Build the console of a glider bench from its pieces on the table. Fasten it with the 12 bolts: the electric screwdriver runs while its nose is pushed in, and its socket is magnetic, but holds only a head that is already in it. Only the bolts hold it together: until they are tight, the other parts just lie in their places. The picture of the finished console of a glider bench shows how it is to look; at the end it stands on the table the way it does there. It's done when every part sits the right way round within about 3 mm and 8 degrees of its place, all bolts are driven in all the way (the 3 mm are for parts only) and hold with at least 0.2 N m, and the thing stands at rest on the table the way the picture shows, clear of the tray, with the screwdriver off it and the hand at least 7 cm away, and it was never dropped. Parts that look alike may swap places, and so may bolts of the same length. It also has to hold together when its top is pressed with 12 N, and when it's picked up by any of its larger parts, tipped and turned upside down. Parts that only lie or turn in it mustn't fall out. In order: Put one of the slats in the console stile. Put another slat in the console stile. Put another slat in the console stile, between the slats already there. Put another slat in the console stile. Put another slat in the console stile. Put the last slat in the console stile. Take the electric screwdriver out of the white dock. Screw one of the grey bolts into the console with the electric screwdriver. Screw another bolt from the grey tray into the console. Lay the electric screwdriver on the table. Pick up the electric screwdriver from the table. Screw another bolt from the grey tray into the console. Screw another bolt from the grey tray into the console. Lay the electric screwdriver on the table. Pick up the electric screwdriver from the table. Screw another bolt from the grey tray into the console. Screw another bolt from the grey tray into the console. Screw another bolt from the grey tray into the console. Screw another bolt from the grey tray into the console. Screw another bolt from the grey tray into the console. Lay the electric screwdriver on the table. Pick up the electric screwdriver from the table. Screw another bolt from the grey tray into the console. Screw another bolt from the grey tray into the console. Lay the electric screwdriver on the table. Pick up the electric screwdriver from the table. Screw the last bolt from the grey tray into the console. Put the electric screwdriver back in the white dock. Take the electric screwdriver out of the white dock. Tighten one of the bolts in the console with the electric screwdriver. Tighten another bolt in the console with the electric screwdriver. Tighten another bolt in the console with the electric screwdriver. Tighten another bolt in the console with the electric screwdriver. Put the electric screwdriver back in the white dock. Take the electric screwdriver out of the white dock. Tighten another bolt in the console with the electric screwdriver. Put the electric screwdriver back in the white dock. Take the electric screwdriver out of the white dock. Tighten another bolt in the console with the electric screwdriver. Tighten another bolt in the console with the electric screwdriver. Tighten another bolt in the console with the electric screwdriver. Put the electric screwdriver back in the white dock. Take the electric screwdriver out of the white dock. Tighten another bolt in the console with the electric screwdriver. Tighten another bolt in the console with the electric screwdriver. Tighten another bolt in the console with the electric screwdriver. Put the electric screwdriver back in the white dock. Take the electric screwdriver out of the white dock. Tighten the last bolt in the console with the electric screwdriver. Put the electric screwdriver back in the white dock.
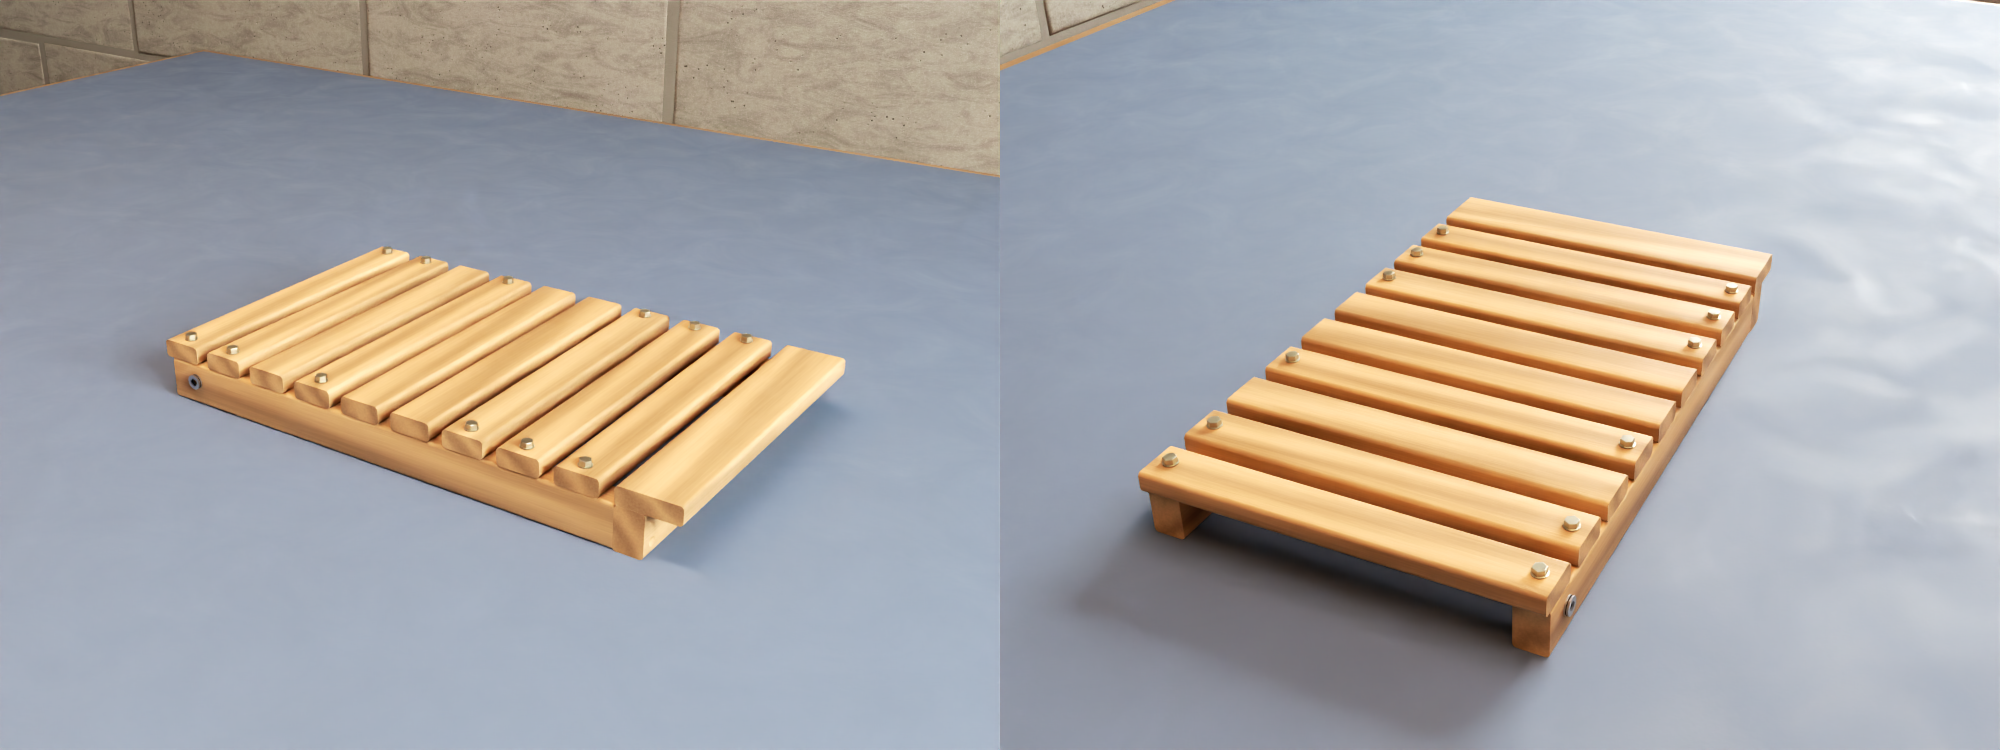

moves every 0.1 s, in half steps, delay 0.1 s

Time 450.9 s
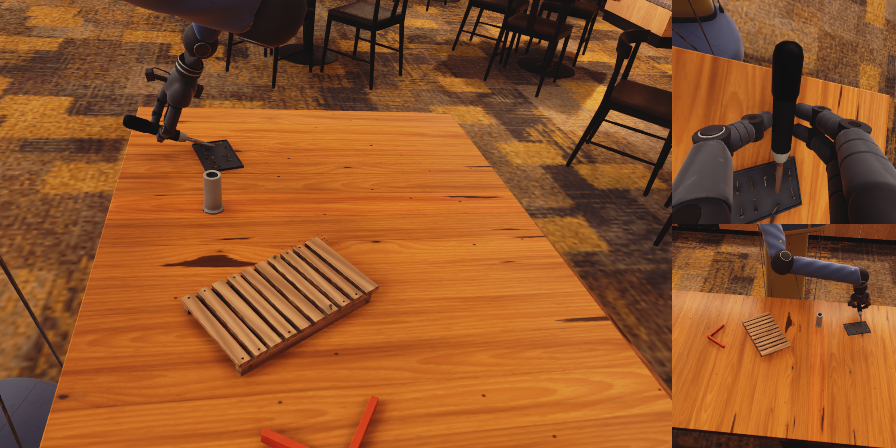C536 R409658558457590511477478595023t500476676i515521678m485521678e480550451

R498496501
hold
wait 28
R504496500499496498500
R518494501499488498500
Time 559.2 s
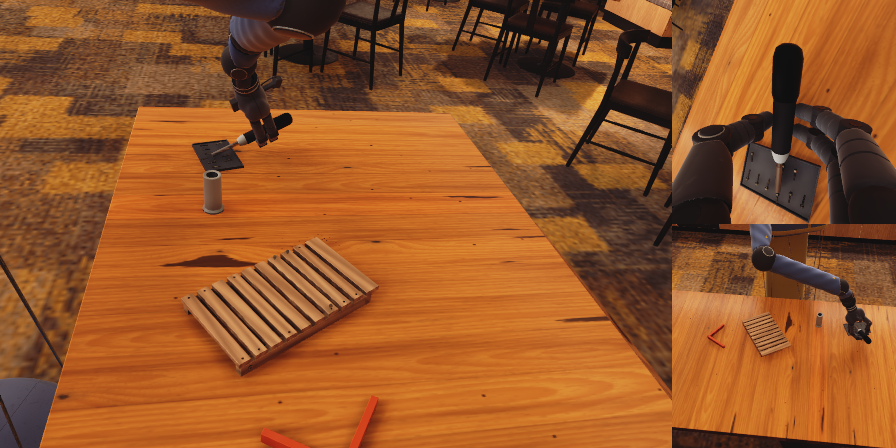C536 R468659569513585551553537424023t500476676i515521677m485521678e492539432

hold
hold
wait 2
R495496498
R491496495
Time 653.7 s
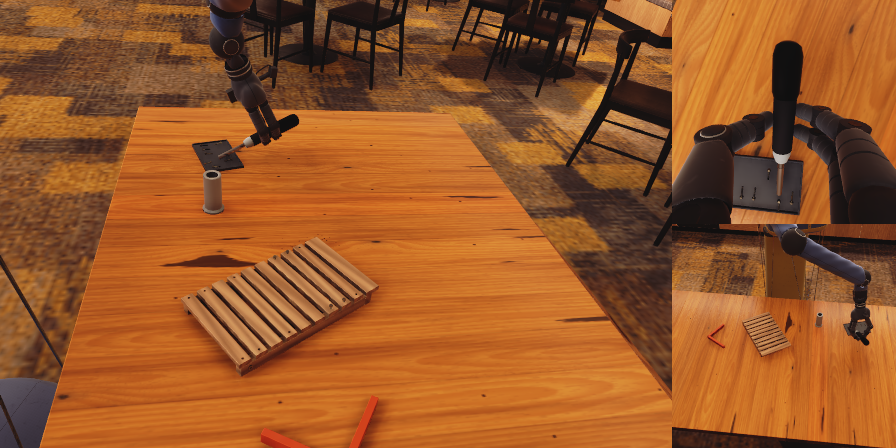C536 R472658566532592523546506412023t500477677i515522678m485522677e481518464

R487504495
hold
hold
hold
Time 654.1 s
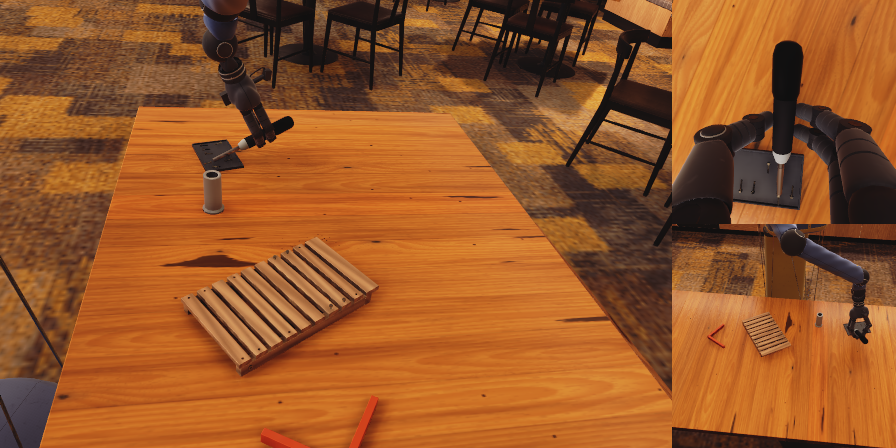C536 R469660565533592523546506412023t500477676i515522678m485522677e481519463

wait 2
R496496500
R493496499
R490498498
R493500499
R495502498
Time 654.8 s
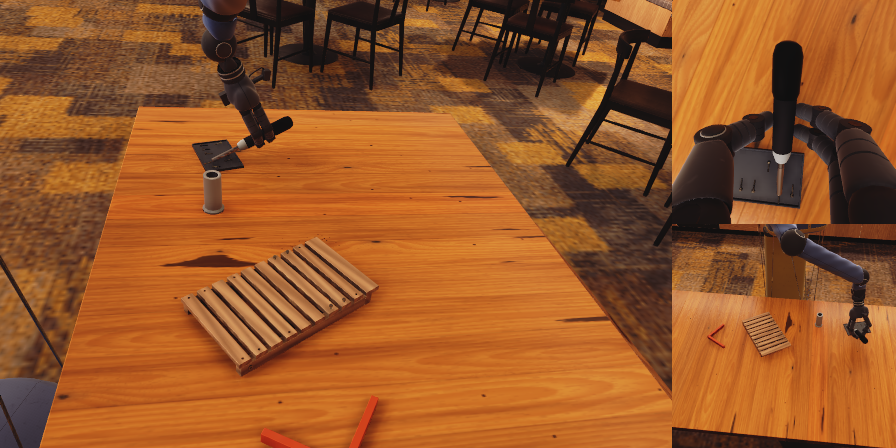C536 R469660565533592523546506412023t500477676i515522678m485522677e481519464

R496500500
R494498501
R496496500
hold
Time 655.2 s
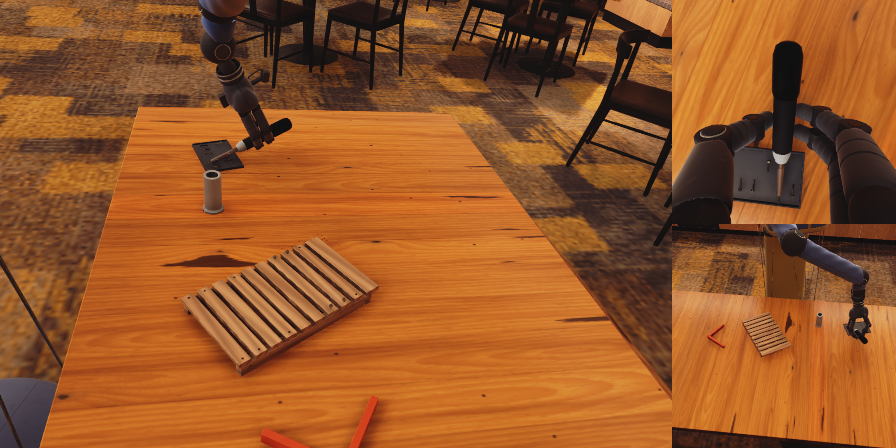C536 R468661565532592523546506412023t500477676i515522678m485522677e480520464

hold
hold
hold
hold
R496496500
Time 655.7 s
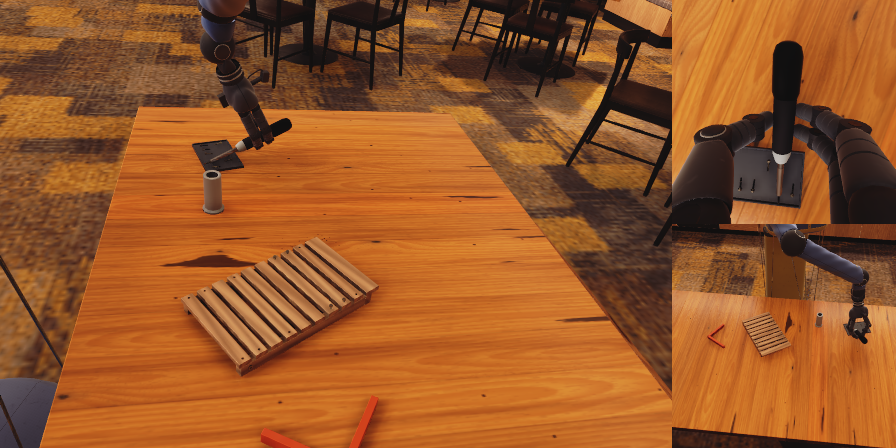C536 R468661564533592523546506412023t500477677i515522678m485522677e480520464

hold
hold
R496496500
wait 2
Rm500484494
hold
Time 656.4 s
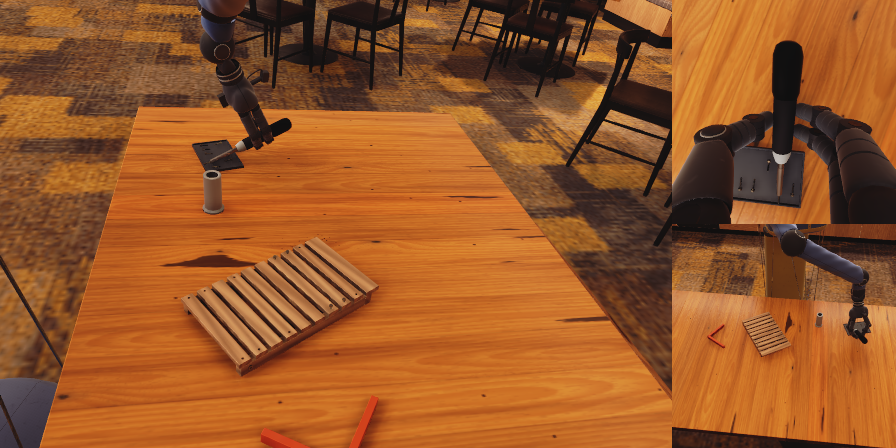C536 R468661564533592523546506412023t500477676i515522678m485522677e480520464

hold
R501494502
R507492506499502498500
R518490512494504496500
R524488516490504496500
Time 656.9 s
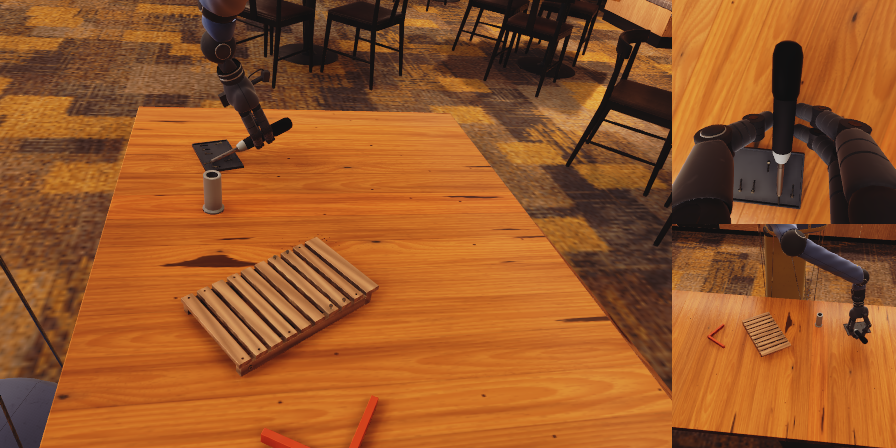C536 R469660565533592523546506411023t500477676i515522678m485522677e480520464

R519488514489506494500
R512488508488506492500
hold
hold
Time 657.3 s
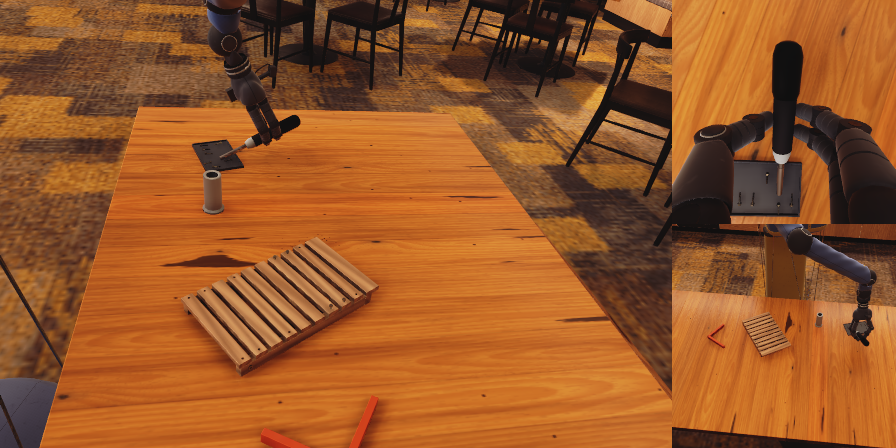C536 R474659567537592514543497410023t500477677i515522678m485522677e475519471

R498496501
hold
hold
hold
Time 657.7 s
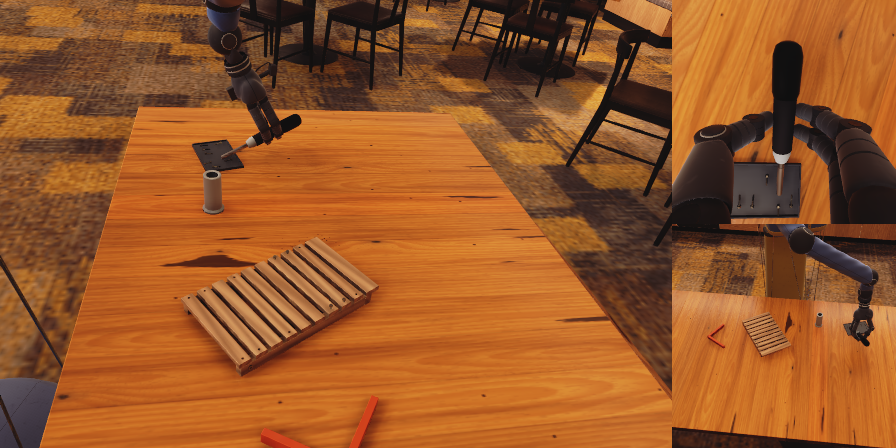C536 R474659568538592513542495410023t500477676i515522678m485522677e474519472

hold
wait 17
R490494496
R478492490
R475496487499502498500
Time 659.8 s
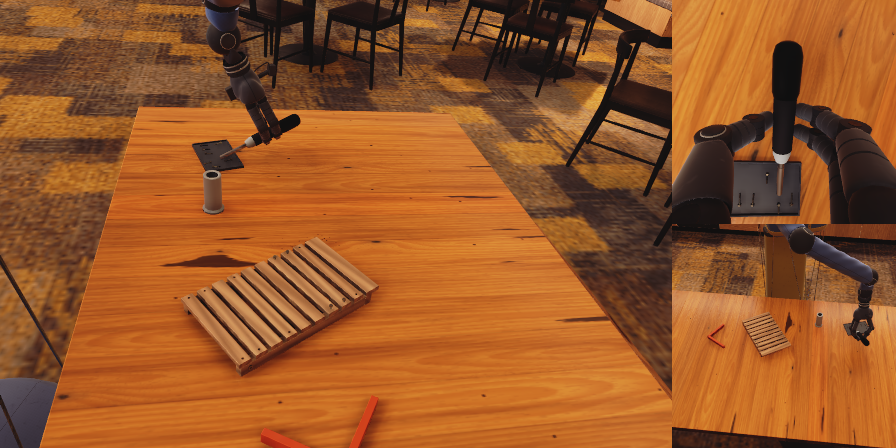C536 R473658567538592513542496409023t500477676i515522678m485522677e474519472

R478504490
R484506494
hold
hold
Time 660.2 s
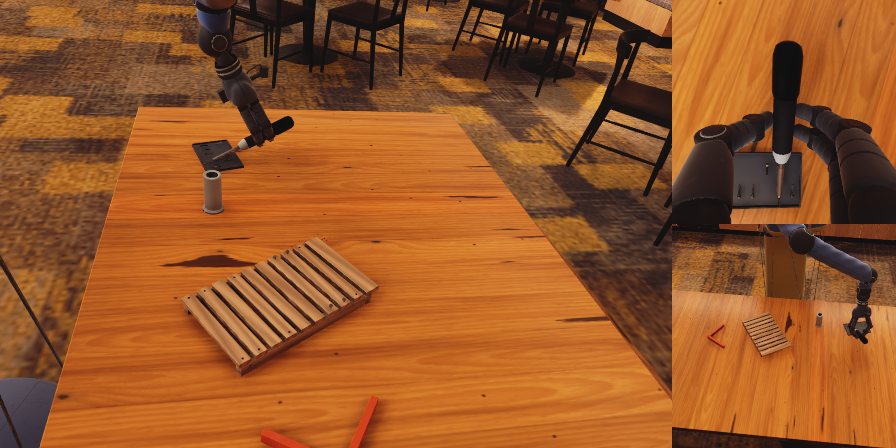C536 R469660565539591512541495409023t500477676i515522678m485522677e474520472

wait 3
R496496500
R494496496
R491498495
R493500499
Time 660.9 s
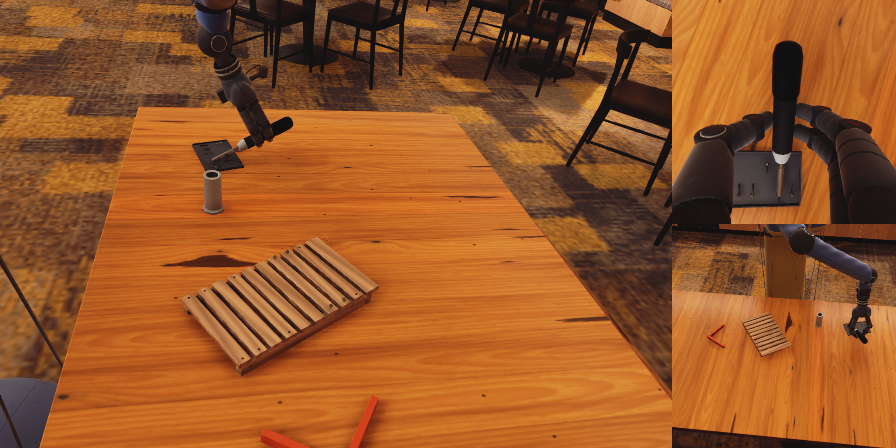C536 R468660564539591512541495409023t500477676i515522678m485522677e474520472

R496502500
R496498500
R495496498
hold
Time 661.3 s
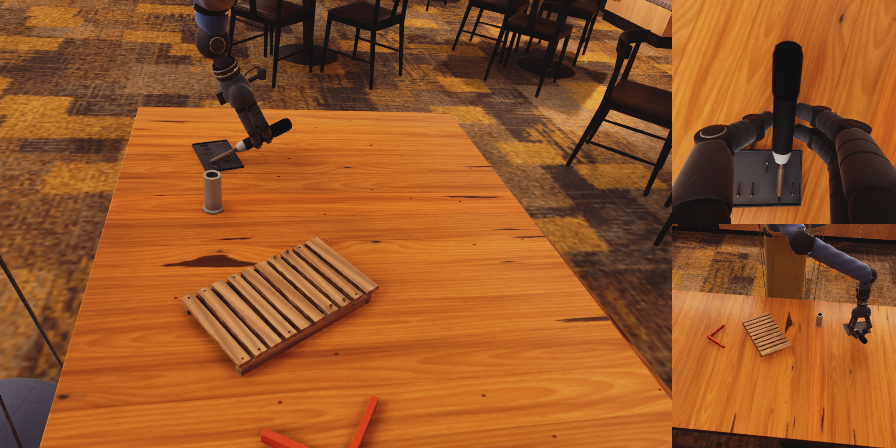C536 R468660564539591512541495409023t500477676i515522678m485522677e474521473

hold
hold
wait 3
R501494502
R507494506
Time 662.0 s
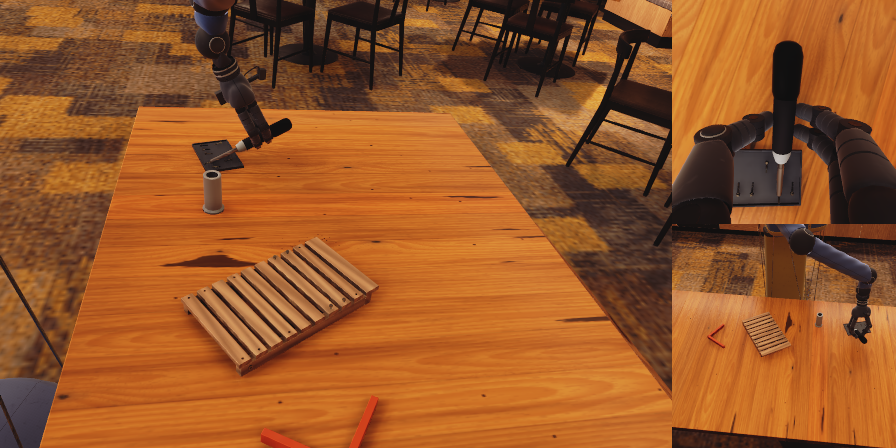C536 R468660564539591512541495409023t500477676i515522678m485522677e474521472

R515490511495502498500
R523488514490504496500
R521488515489506494500
R514488512489506494500
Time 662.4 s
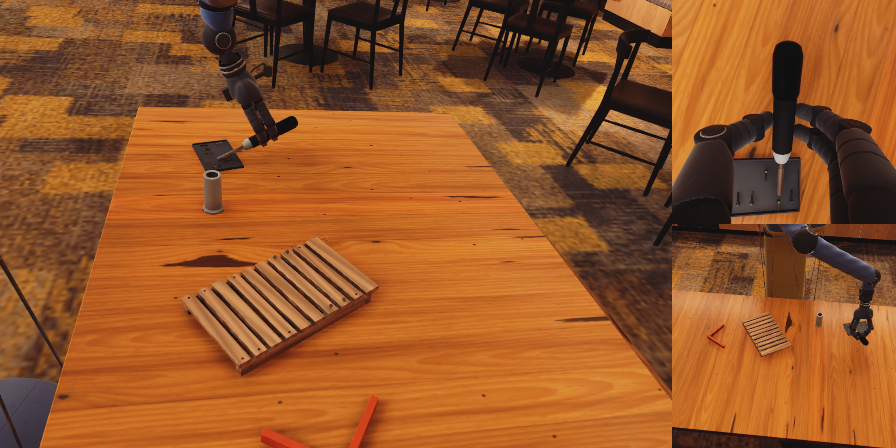C536 R473659567541591506539489409023t500477677i515522678m485522677e470520477

R507490506491504495500
hold
hold
hold
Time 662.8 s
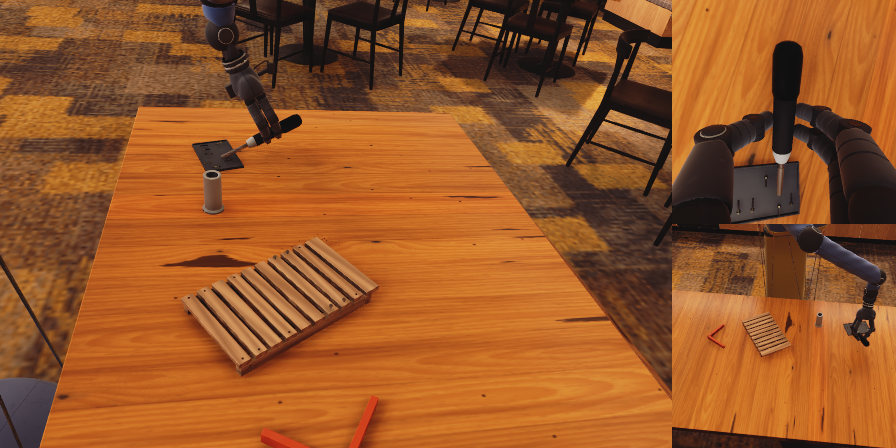C536 R474659568543590502537484408023t500477677i515522678m485522677e467521480

hold
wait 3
Rm500485495
hold
hold
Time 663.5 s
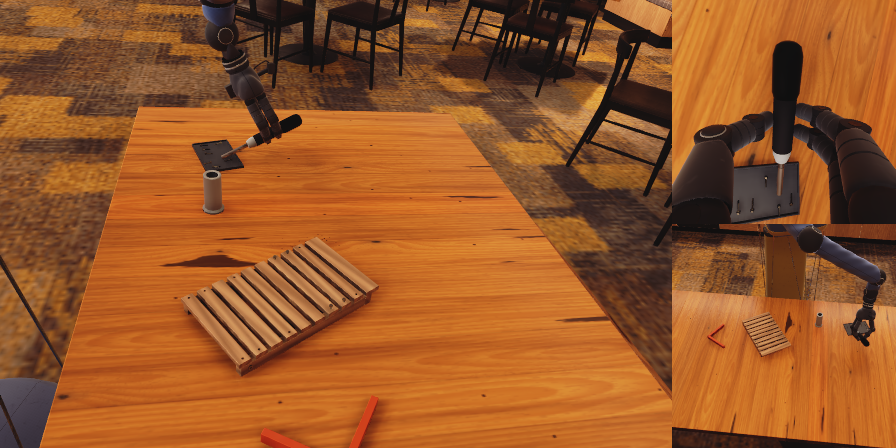C536 R474659568543590502537484408023t500477676i515522678m485522677e467521480

Rt500522490m500484494
hold
hold
hold
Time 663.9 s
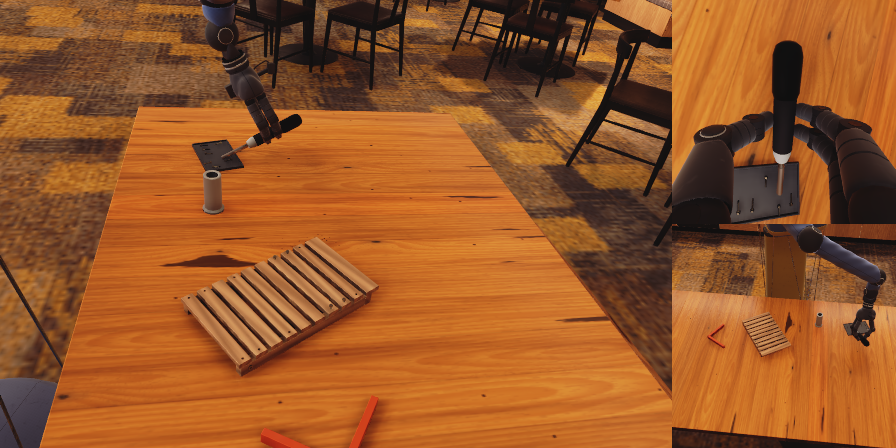C536 R474659568543590502537484408023t500477676i515522678m485522677e467521480

Rt500522491
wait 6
R495496498
R486494493
R477494488499500498500
R476498489
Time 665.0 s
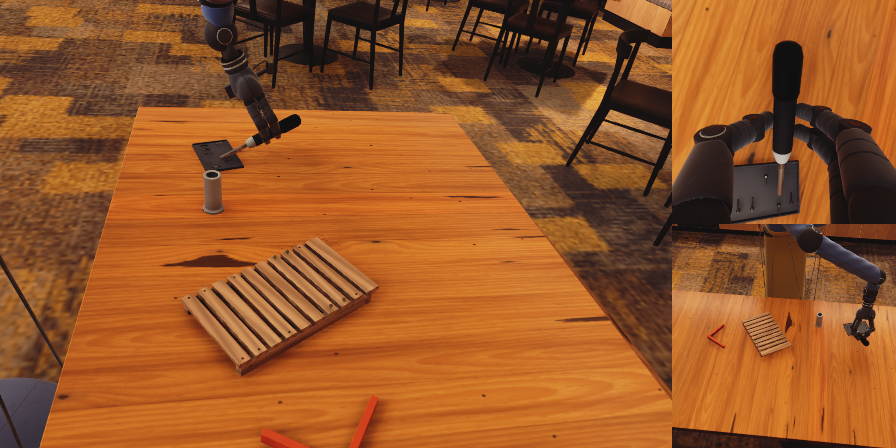C536 R473658567543590502537484408023t500477676i515522678m485522677e467520480

R478504490
R487504495
hold
hold
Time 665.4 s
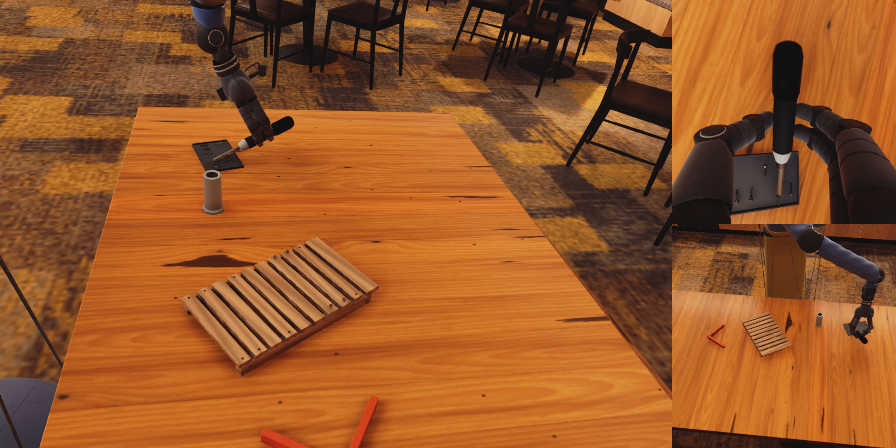C536 R469660565543590502537484408023t500477676i515522678m485522677e466521481

hold
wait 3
R492496497
R490498496
R492500497
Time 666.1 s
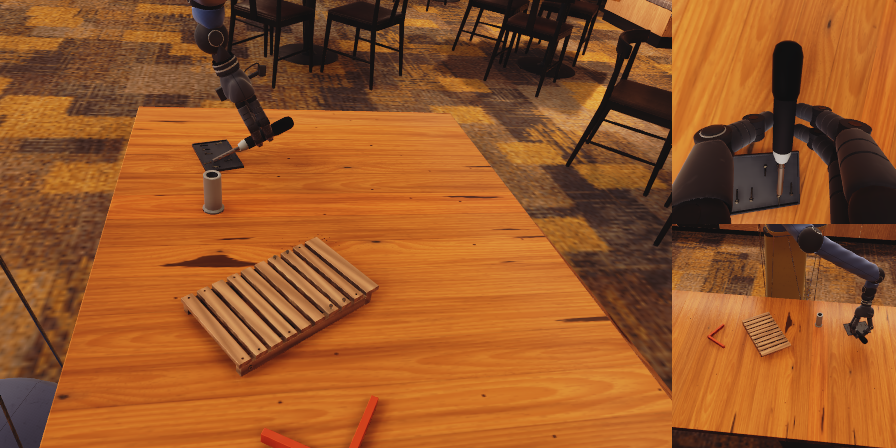C536 R468660565543590502537484408023t500477676i515522678m485522677e466522481

R495500498
hold
R495498498
hold
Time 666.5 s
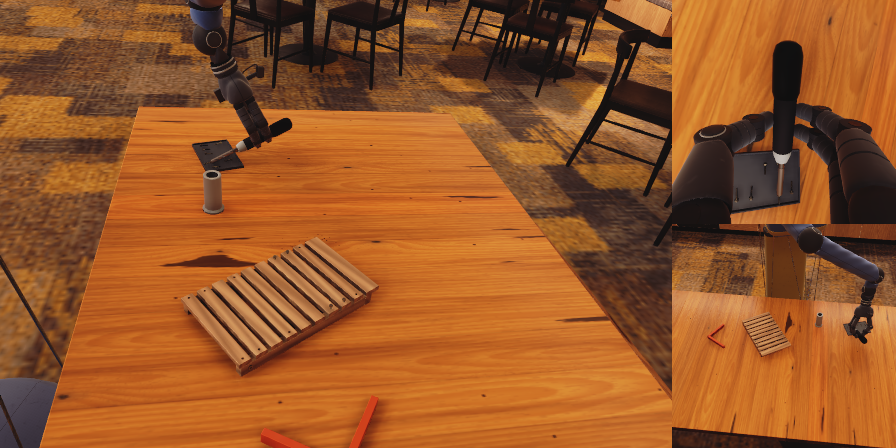C536 R468660564543590502537484408023t500477676i515522678m485522677e466522481

hold
hold
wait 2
R496496500
R501494502
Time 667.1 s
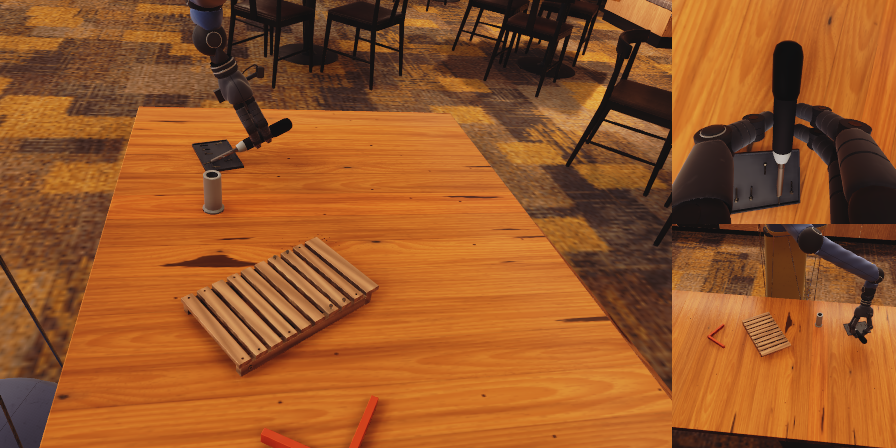C536 R468660564543590502537484408023t500477676i515522678m485522677e466522481

R506492504
R517490510495502498500
R524490516491504493500
R520490516488506492500
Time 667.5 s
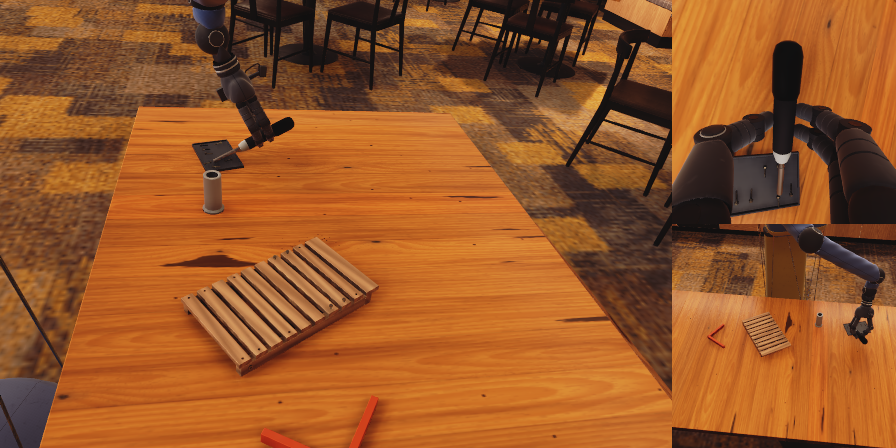C536 R470660566544590500536482408023t500477676i515522678m485522677e465522482

R512488508489506494500
R503490503492504497500
R500494500
R497496499499500498500
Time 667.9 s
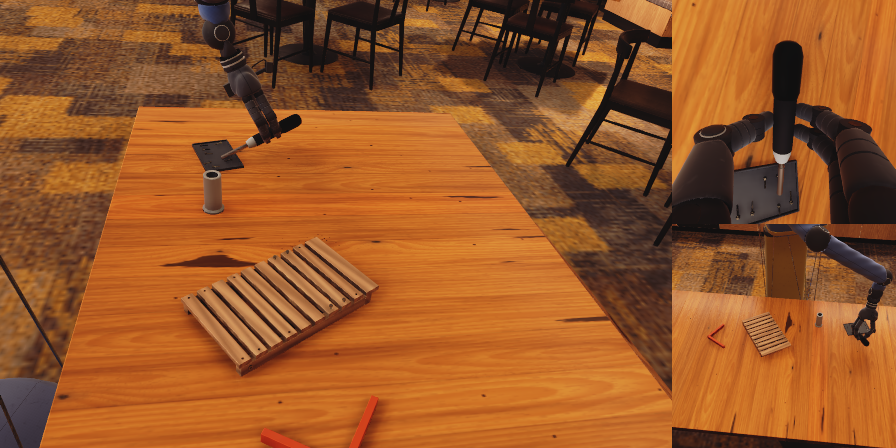C536 R474659568547588491532474409023t500477676i515522678m485522677e458523488

hold
hold
hold
hold
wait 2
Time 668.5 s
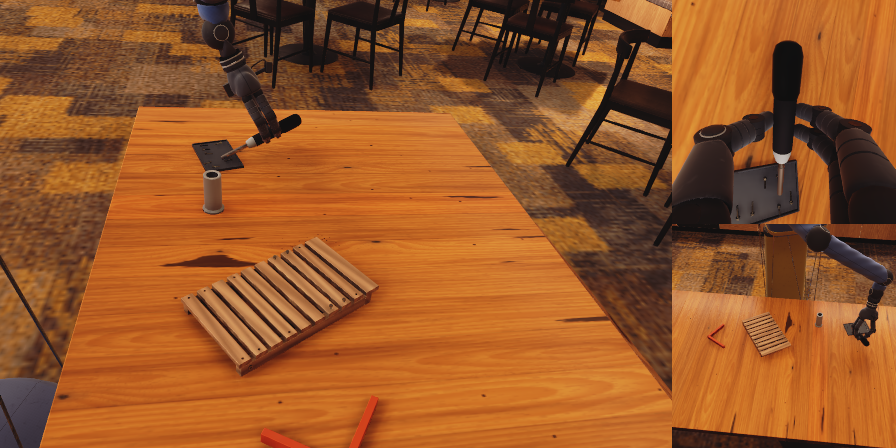C536 R474659568547588491532474409023t500477676i515522678m485522677e457524489

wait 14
R490494498
R480492493500496500500
R475496491
R476504489
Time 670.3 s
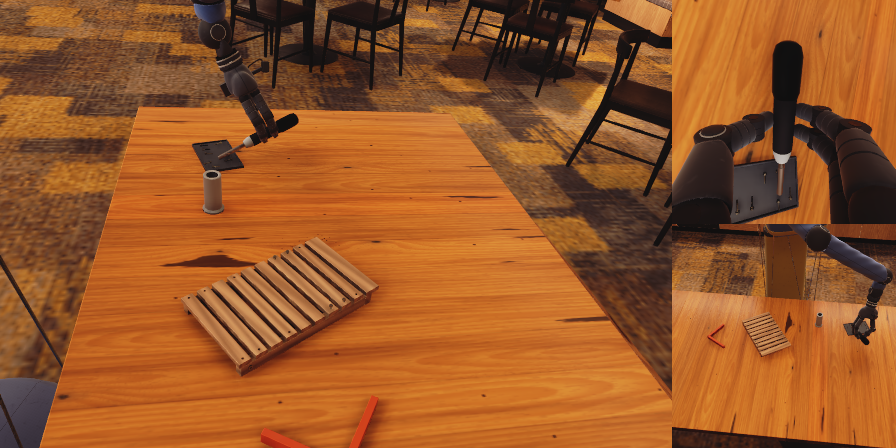C536 R471658567547588492533474410023t500477676i515522678m485522677e458523488

R483506492
R492502497
hold
hold
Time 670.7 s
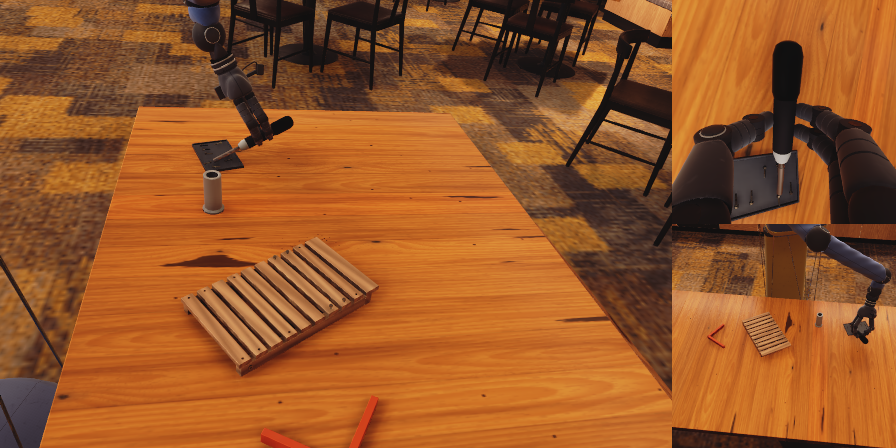C536 R469660566547588492533474410023t500477676i515522678m485522677e458524488

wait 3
R495496498
R492496497
R492498497
R495500498
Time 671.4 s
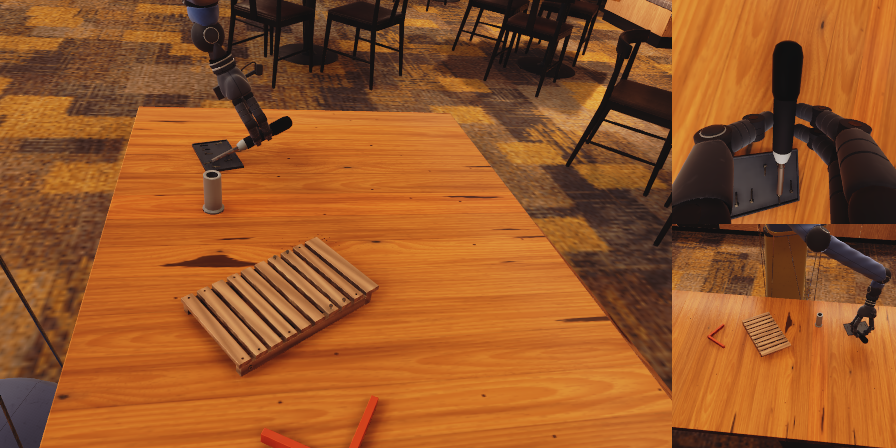C536 R468660565547588492533474410023t500477676i515522678m485522677e458524488

R497500497
R497498497
hold
hold
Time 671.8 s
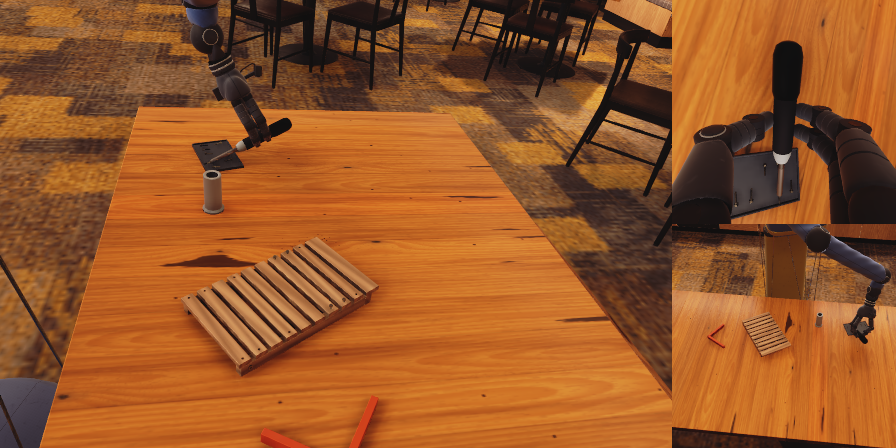C536 R468661565547588492533474410023t500477676i515522678m485522677e458524488

hold
hold
hold
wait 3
R495496498
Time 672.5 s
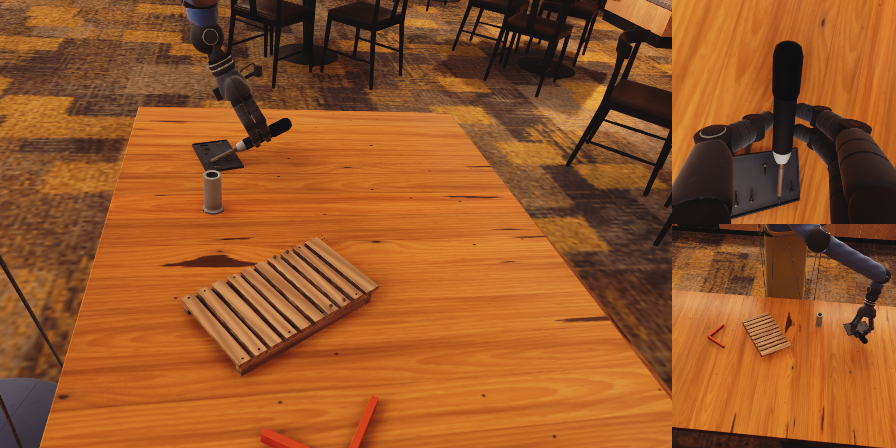C536 R468661565547588492533474409023t500477676i515522678m485522677e458524488

hold
hold
R497496499
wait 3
R503494501
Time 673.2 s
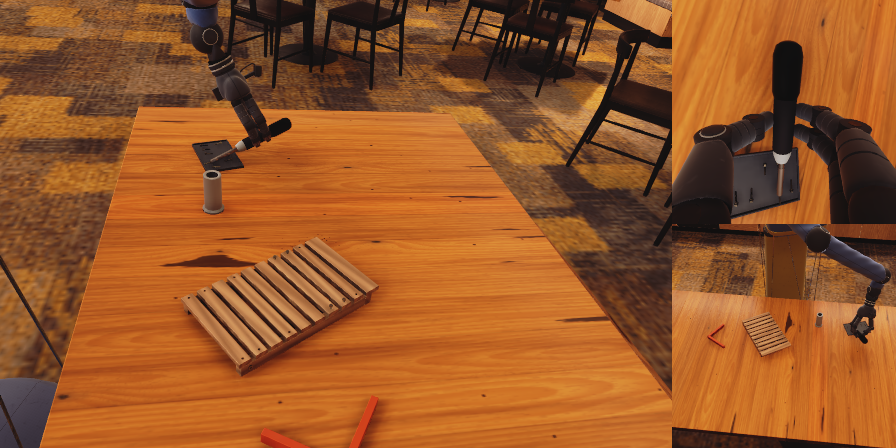C536 R468661565547588492533474410023t500477676i515522678m485522677e458524488

R511492506502500499500
R523490512504498500500
R526488511505496502500
R520486507506496504500
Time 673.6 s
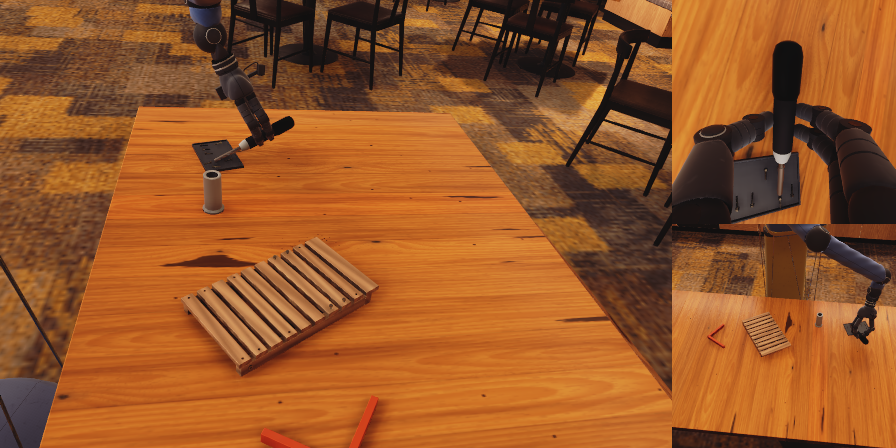C536 R471660567547588494534475409023t500477676i515522678m485522677e460523487

R510488504508498503500
hold
hold
R496494502
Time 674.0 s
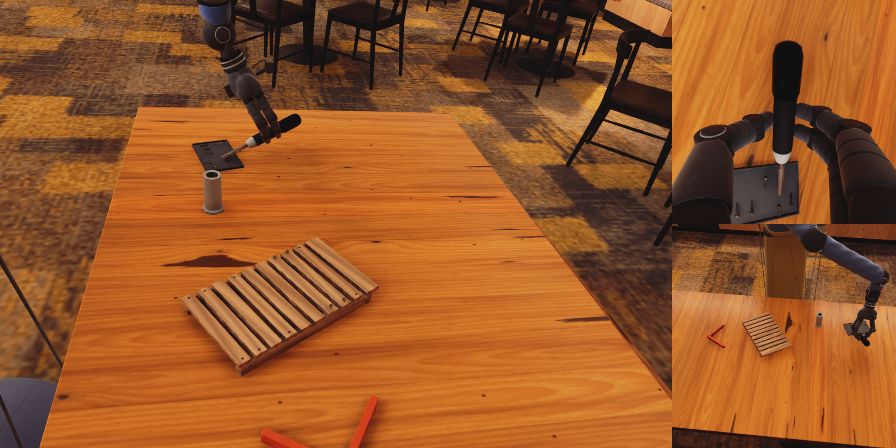C536 R474659568545589498536479409023t500477676i515522678m485522677e462522484

hold
hold
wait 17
R492496497500498500500
R482494493
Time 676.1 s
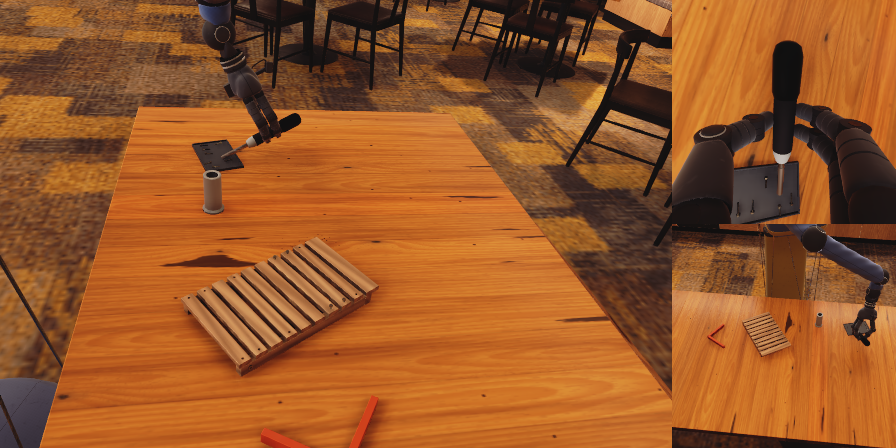C536 R474658568545589498536479409023t500477676i515522678m485522677e463522484

R476496490498498501500
R476502490
R482506493
R490502496
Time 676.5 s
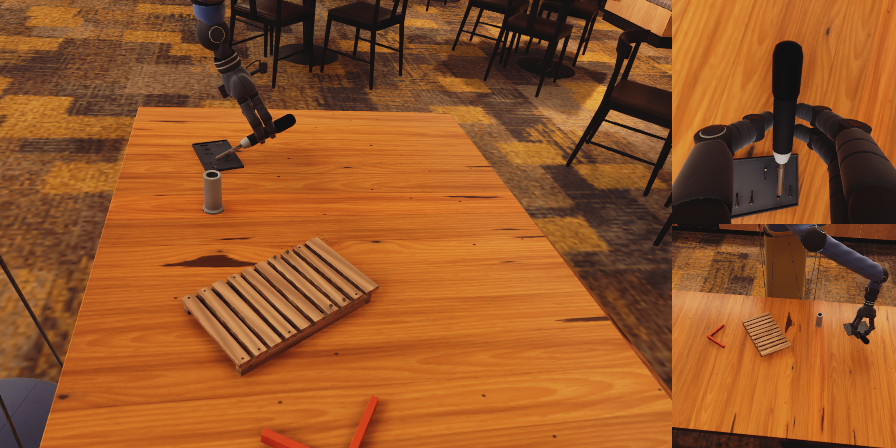C536 R470659567545589498537479410023t500477676i515522678m485522677e462522484

hold
hold
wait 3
R495496498
R492496497
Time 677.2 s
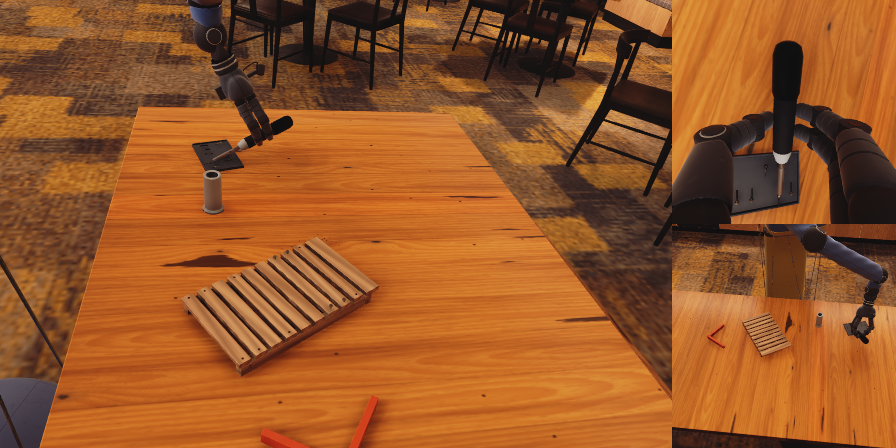C536 R469660566545589498537479410023t500477676i515522678m485522677e462522484

R492498497
R495500498
R497500497
R498498496
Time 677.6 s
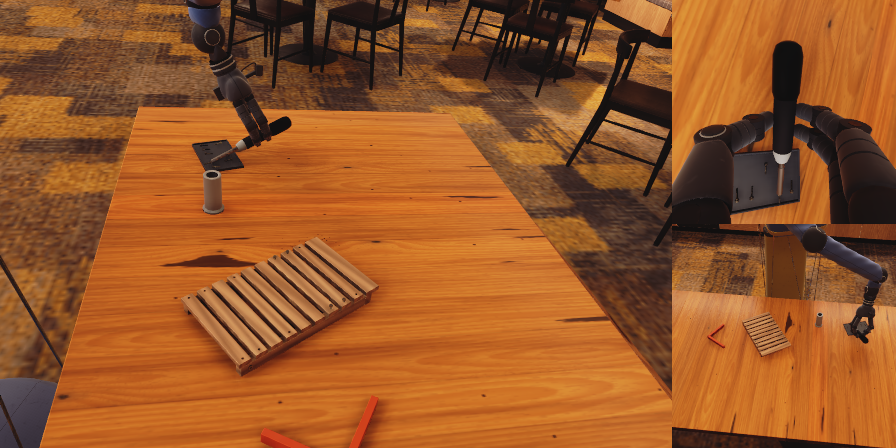C536 R468660566545589498537479410023t500477676i515522678m485522677e462523484

R498496496
R497496497i500480492
hold
R496496502
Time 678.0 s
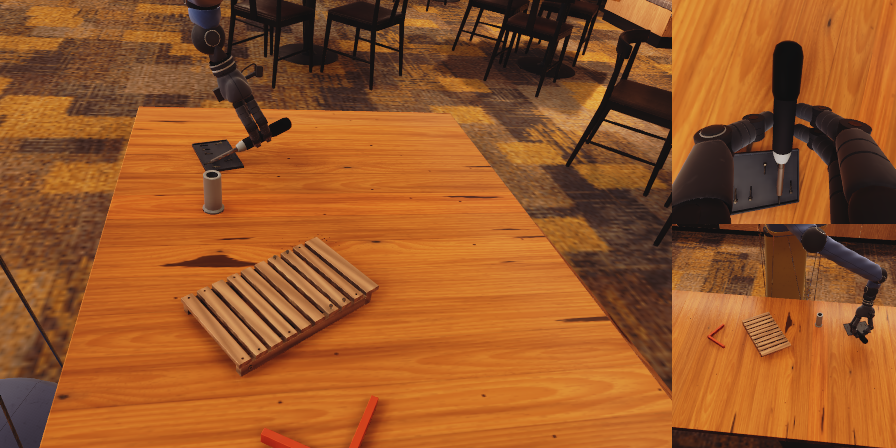C536 R468661565545589498537479410023t500477676i515522678m485522677e462523484

hold
R496496502
R497496499
hold
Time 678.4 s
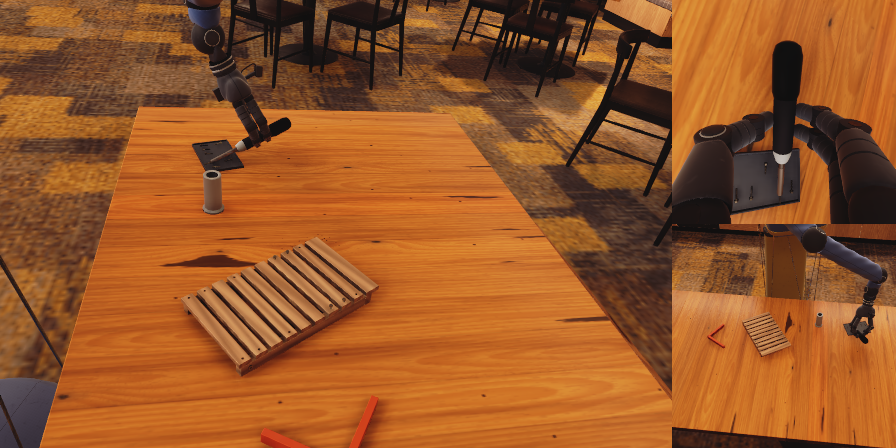C536 R467661565545589498537479410023t500477676i515522678m485522677e462523484

hold
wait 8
R497496497
R495496498
hold
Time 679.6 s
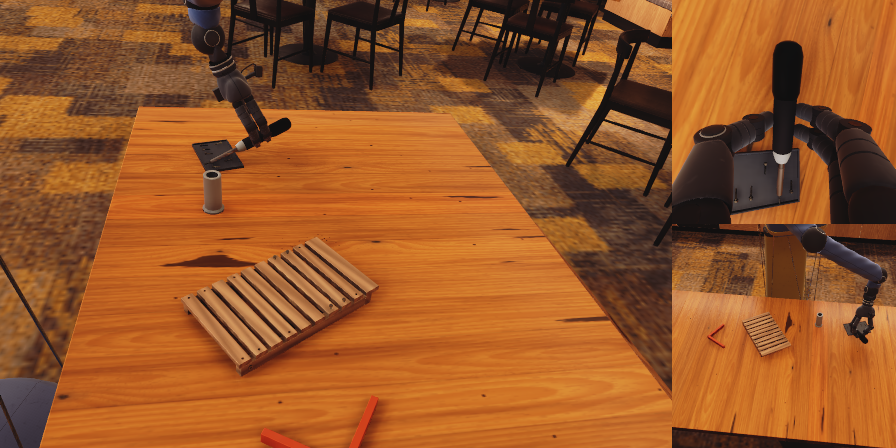C536 R468661565545589498537479410023t500477676i515522678m485522677e462523484

hold
hold
hold
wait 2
R500496500
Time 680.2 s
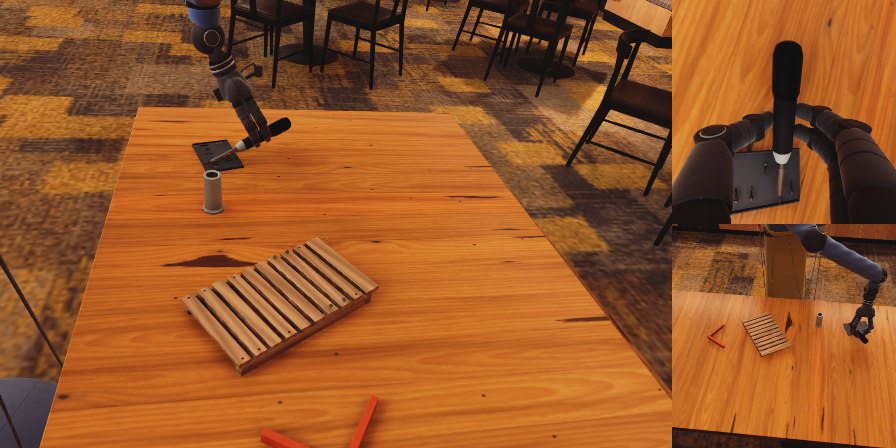C536 R467661565545589498537479410023t500477676i515522678m485522677e462523484

R506494504
R517490508504498500500
R524486511510496504500e525486476
R525486509513494505500
